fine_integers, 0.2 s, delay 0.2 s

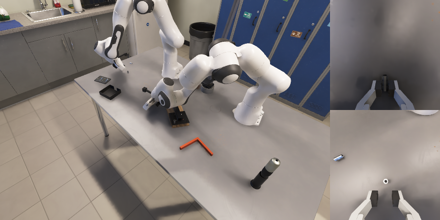R 340 -640 71, -61 21 -77, 34 94 -1, 24. L 444 -166 17, 11 -49 -87, -97 -23 0, 11. Camera 1023 556 841, -51 -51 -69, -72 69 2
33959,-63991,7050,-4218,-24122,-1454,2397,44438,-16613,1705,21599,-17157,5730,1084

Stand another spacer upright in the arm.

33960,-63991,7058,-4219,-24122,-1455,2397,44474,-15773,4849,22393,-17412,4840,0
